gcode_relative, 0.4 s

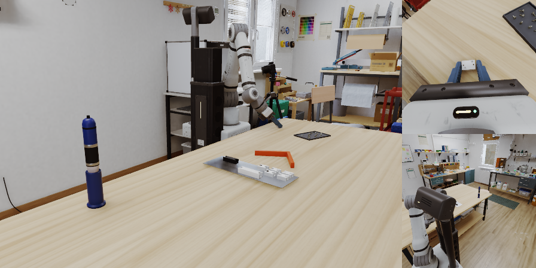R -26 -386 777, 49 -51 -70, -72 -69 0, 34. Base. Camera -1533 -1088 1147, 75 61 -25, 63 -77 0

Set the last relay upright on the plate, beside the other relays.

G91 G1 X-0.2 Y0.0 Z1.8 A0.0 B0.0 C0.0 S24.1
